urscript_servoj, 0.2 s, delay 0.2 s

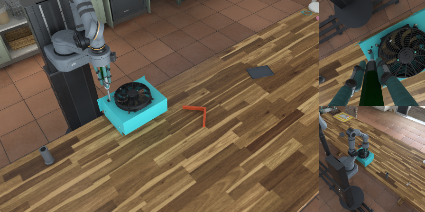R joints -24 32 -5 138 -15 54 -37, 404 35 264, -1 0 -100, -27 96 0, 28. Torso joints 789. Base. Camera 1435 -365 1205, -57 39 -72, 60 80 -4
servoj([-0.4243, 0.5628, -0.0787, 2.4155, -0.2542, 0.9478, -0.6536])
rq_move(200)
set_torso([0.789])
set_base([0.000, 0.000, 0.0000])

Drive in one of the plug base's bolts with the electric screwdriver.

servoj([-0.4241, 0.5564, -0.0953, 2.4328, -0.2542, 0.9376, -0.6814])
rq_move(252)
